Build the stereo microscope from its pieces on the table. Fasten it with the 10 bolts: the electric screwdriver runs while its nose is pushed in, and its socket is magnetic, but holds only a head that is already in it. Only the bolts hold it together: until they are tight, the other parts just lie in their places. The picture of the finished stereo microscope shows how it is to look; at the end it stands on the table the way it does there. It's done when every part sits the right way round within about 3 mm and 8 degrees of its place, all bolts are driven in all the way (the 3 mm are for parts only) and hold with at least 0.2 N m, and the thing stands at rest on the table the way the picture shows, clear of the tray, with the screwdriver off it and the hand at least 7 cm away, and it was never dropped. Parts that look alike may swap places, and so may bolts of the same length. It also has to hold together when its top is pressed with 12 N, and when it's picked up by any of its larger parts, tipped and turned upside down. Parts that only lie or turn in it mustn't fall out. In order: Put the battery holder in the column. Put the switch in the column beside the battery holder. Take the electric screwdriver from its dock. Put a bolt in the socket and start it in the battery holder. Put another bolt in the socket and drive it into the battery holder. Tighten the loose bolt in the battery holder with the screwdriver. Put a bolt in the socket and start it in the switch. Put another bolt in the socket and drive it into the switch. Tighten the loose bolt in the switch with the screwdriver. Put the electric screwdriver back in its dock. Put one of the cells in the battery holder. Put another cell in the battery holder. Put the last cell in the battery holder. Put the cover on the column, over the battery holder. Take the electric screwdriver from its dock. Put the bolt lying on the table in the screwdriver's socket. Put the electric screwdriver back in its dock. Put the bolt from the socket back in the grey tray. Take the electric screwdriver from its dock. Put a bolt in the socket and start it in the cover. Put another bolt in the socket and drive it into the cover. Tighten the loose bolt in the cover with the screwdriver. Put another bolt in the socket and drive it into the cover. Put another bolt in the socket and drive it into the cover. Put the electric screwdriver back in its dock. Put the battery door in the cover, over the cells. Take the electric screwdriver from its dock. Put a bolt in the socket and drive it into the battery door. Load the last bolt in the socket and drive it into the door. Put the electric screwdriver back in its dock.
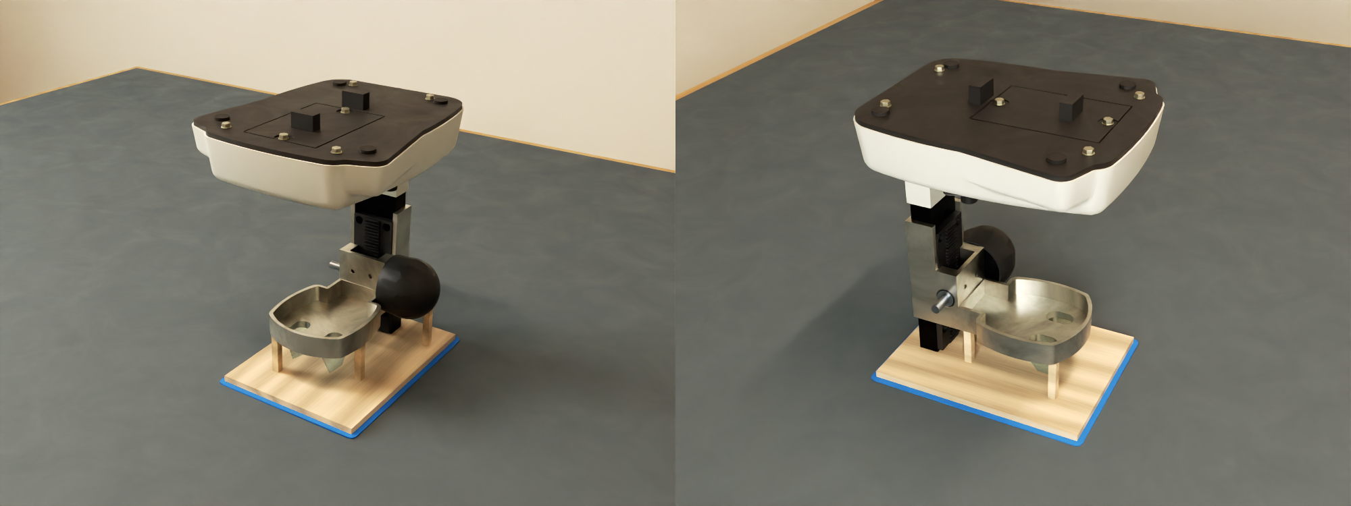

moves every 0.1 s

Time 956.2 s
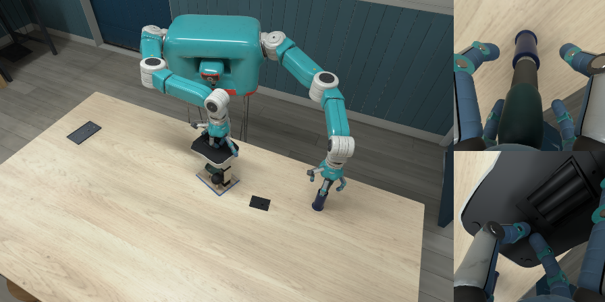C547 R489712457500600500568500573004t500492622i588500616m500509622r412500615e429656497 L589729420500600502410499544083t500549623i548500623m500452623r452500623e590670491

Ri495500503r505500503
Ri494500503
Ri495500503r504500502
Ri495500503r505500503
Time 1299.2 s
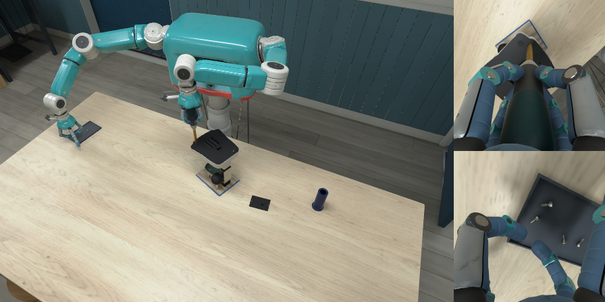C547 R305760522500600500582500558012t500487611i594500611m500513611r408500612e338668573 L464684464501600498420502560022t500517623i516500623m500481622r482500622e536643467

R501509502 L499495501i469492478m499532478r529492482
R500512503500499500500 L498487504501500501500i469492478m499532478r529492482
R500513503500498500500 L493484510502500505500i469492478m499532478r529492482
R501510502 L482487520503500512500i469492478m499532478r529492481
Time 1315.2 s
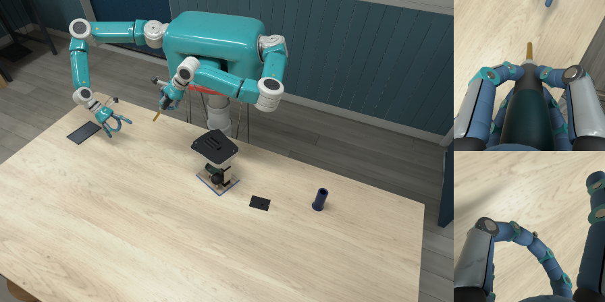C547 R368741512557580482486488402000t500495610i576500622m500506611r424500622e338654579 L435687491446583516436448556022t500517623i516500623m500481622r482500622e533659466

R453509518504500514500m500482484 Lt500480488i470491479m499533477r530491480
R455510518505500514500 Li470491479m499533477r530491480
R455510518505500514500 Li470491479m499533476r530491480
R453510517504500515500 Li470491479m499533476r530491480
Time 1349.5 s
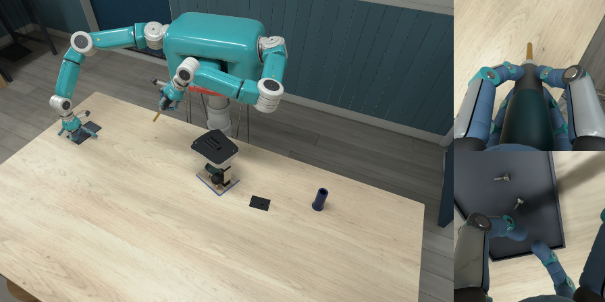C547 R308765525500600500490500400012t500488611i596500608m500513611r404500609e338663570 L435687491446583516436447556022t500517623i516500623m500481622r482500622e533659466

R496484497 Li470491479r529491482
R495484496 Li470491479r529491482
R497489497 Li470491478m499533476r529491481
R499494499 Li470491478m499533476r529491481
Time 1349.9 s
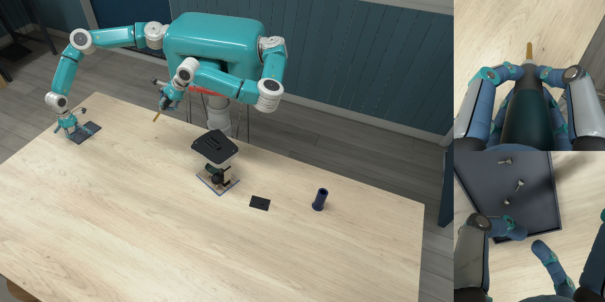C547 R306759523500600500490500400012t500488611i596500608m500513611r404500609e338661570 L435687491446583516436447556022t500517623i516500623m500481622r482500622e533659466

Li470491479m499533476r529491481
Li470491479m499533476r529491481
Li470491479m499533476r529491481
Li470491479m499533476r529491481
Li470491479m499533476r529491481
Li470491479m499533476r529491481
Li470491479m499533476r529491481
Li470491479m499533476r529491481
Li470491479m499533476r529491481
Li470491479m499533476r529491481
Li470491479m499533476r529491481
Li470491479m499533476r529491481
Li470491479m499533476r529491481
Li470491479m499533476r529491481
Li470491479m499533476r529491481
Li470491479m499533476r529491481
Li470491479m499533476r529491481
Li470491479m499533476r529491481
Li470491479m499533476r529491481
Li470491479m499533476r529491481
R501498502500499500500 Li470491479m499533476r529491481
R503499506500497500500e500495502 Li470491479m499533476r529491481
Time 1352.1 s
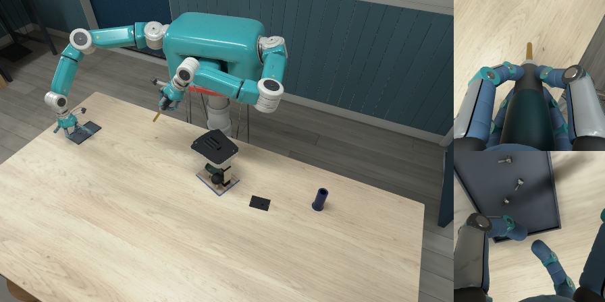C547 R306759523500600500491500400012t500488611i596500608m500513611r404500609e338661570 L435687491446583516436447556022t500517623i516500623m500481622r482500622e533659466

R506500511500495500500 Li470491479m499533476r529491481
R510500517500492500500 Li470491479m499533476r529491481
R511501520500490500500 Li470491479m499533476r529491481
R508500517500491500500 Li470491479m499533476r529491481
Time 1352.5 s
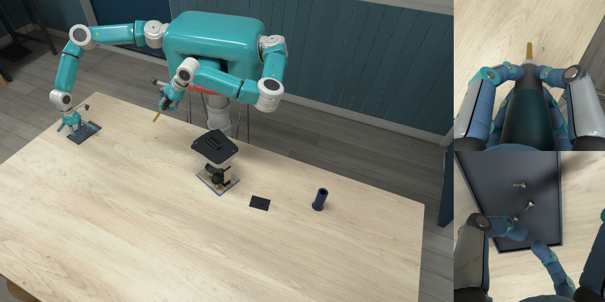C547 R310760529500600500502500400012t500488611i596500608m500513611r404500609e338657575 L435688491446583516436447556022t500517623i516500623m500481622r482500622e533659466

R505500512500494500500 Li470491479m499533476r529491481
R503499507500497500500 Li470491479m499533476r529491481
Li470491479m499533476r529491481
Li470491479m499533476r529491481
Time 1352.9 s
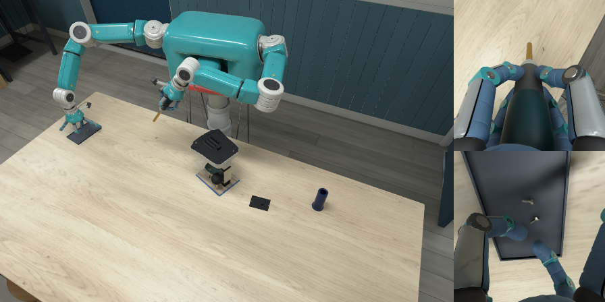C547 R311760532500600500508500400012t500488611i596500608m500513611r404500609e338656578 L435687491446583516436447556022t500517623i516500623m500481622r482500622e533659466

R500498500 Li470491479m499533476r529491481
Li470491479m499533476r529491481
Li470491479m499533476r529491481
Li470491479m499533476r529491481
Li470491479m499533476r529491481
Li470491479m499533476r529491481
Li470491479m499533476r529491481
Li470491479m499533476r529491481
Li470491479m499533476r529491481
Li470491479m499533476r529491481
Li470491479m499533476r529491481
Li470491479m499533476r529491481
Li470491479m499533476r529491481
Li470491479m499533476r529491481
Li470491479m499533476r529491481
Li470491479m499533476r529491481
R500500501 Li470491479m499533476r529491481
R501507500 Li470491479r529491481
R502512500 Li470491479r529491481
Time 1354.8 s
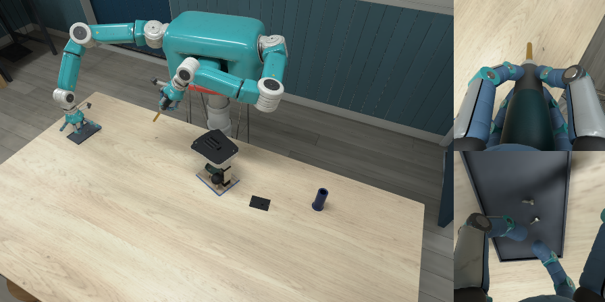C547 R311762532500600500508500400012t500488611i596500608m500513611r404500609e338658577 L435687491446583516436447556022t500517623i516500623m500481622r482500622e533659466

R502513500 Li470491479m499533477r529491481
R501512501 Li470491479m499533477r529491481
R500509500 Li470491479m499533476r529491481
R499505500 Li470491479m499533476r529491481
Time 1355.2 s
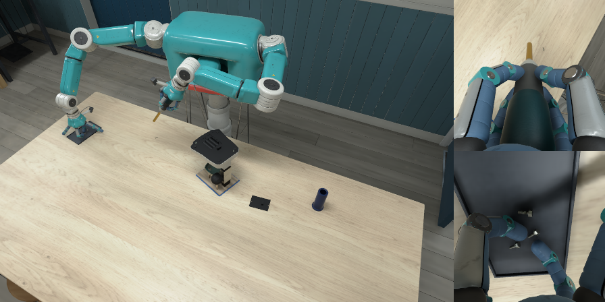C547 R312767532500600500508500400012t500488611i596500608m500513611r404500609e338661574 L435687491446583516436447556022t500517623i516500623m500481622r482500622e533659466

Li470491479m499533476r529491481
Li470491479m499533476r529491480
Rt500499501 Li470491479m499533476r529491480
Rm500501501 Li470491479m499533476r529491480
Li470491479m499533476r529491481
Li470491479m499533476r529491481
Rt500498502m500502502 Li470491479m499533476r529491481
Li470491479m499533476r529491481
Li470491479m499533476r529491481
Li470491479m499533476r529491481
Li470491479m499533476r529491481
Rm500503502 Li470491479m499533476r529491481
Li470491479m499533476r529491481
Li470491479m499533476r529491481
Rt500497502 Li470491479m499533476r529491481
Rt500497503m500503503 Li470491479m499533476r529491481
Li470491479m499533476r529491481
Li470491479m499533476r529491481
Li470491479m499533476r529491481
R501500502m500504502 Li470491479m499533476r529491481
R501499502 Li470491479m499533476r529491481
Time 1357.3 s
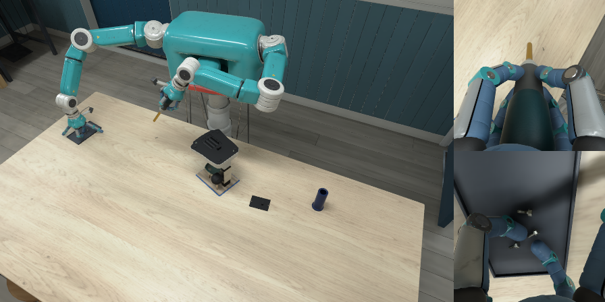C547 R311767531500600500508500400012t500487611i596500608m500512611r404500609e338662574 L435687491446583516436447556022t500517623i516500623m500481622r482500622e533659466

R502500502 Li470491479m499533476r529491481
R502501502 Li470491480m499533477r529491481
Li470491480m499533477r529491481
Li470491479m499533476r529491481
Rm500501502 Li470491479m499533476r529491481
Li470491479m499533476r529491481
Rm500501501 Li470491479m499533476r529491481
Li470491479m499533476r529491481
Rt500498501m500501501 Li470491479m499533476r529491481
Li470491479m499533476r529491481
Li470491479m499533476r529491481
Rm500500501 Li470491479m499533476r529491481
Li470491479m499533476r529491481
Li470491479m499533476r529491481
Rt500499501 Li470491479m499533476r529491481
Li470491479m499533476r529491481
Li470491479m499533476r529491481
Li470491479m499533476r529491481
Li470491479m499533476r529491481
Li470491479m499533476r529491481
Rt500500501 Li470491479m499533476r529491481
Li470491479m499533476r529491481
R502499502m500500501 Li470491479m499533476r529491481
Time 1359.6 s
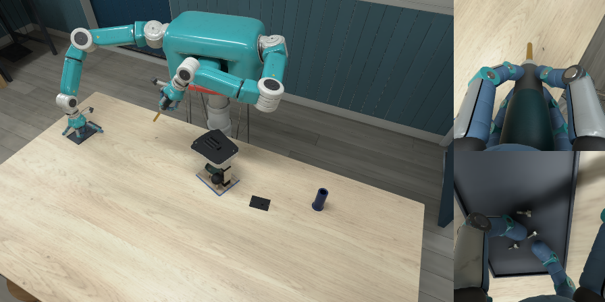C547 R312767532500600499508499400013t500487611i596500608m500513611r404500609e338661575 L435687491446583516436447556022t500517623i516500623m500481622r482500622e533659466

R502498502 Li470491479m499533476r529491481
R502499501 Li470491479m499533476r529491481
R502500501m500501500 Li470491479m499533476r529491481
Rm500500499 Li470491479m499533476r529491481
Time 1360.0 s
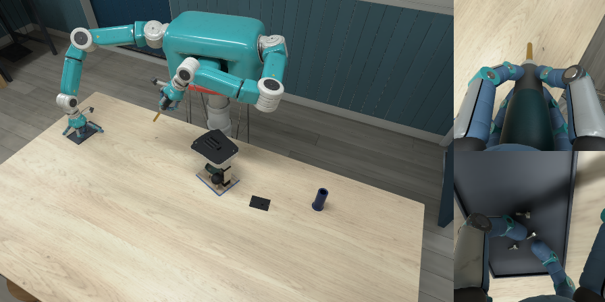C547 R312767532500600500508500400012t500487612i596500608m500513612r404500609e338661575 L435687491446583516436447556022t500517623i516500623m500481622r482500622e533659466

Li470491479m499533476r529491481
Li470491479m499533476r529491481
Li470491479m499533476r529491481
Li470491479m499533476r529491481
Li470491479m499533476r529491481
Li470491479m499533476r529491481
Li470491479m499533476r529491481
Li470491479m499533476r529491481
Li470491479m499533476r529491481
Li470491479m499533476r529491481
Li470491479m499533476r529491481
Li470491479m499533476r529491481
Li470491479m499533476r529491481
Li470491479m499533476r529491481
Li470491479m499533476r529491481
Rt500499500 Li470491479m499533476r529491481
Li470491479m499533476r529491481
Li470491479m499533476r529491481
Rt500499501 Li470491479m499533476r529491481
Li470491479m499533476r529491481
R501497500m500501501 Li470491479m499533476r529491481
R500497500 Li470491479m499533476r529491481
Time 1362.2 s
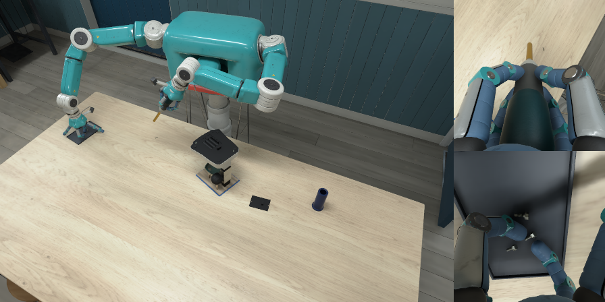C547 R312767532500600500508500400012t500487611i596500608m500513611r404500609e338661575 L435687491446583516436447556022t500517623i516500623m500481622r482500622e533659466

Li470491479m499533476r529491481
R499499501 Li470491479m499533476r529491481
R499500501t500501500 Li470491479m499533476r529491481
R499500501 Li470491479m499533476r529491481
Li470491479m499533476r529491481
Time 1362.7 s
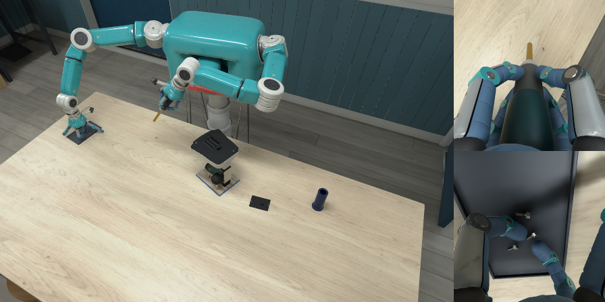C547 R312768532500600500508500400012t500488611i596500608m500513611r404500609e338661574 L435687491446583516436447556022t500517623i516500623m500481622r482500622e533659466

Rm500499500 Li470491479m499533476r529491481
Li470491479m499533476r529491481
Li470491479r529491481
Rt500505500m500495500 Li470491479r529491481
Li470491479r529491481
Li470491479r529491481
Rt500504500m500496500 Li470491479r529491481
